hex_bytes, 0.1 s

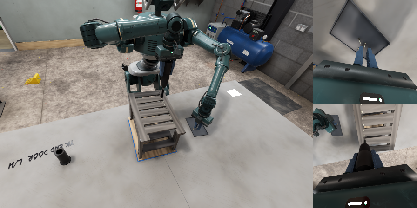R 82 364 601, 0 100 0, -91 0 -42, 37. L 326 704 562, 1 100 0, 68 -1 -73, 12. Base. Camera 735, 7 69 72, 99 -10 0

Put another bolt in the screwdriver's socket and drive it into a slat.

7FD7FF81E800800800FEE800800800800800800E4A800800800
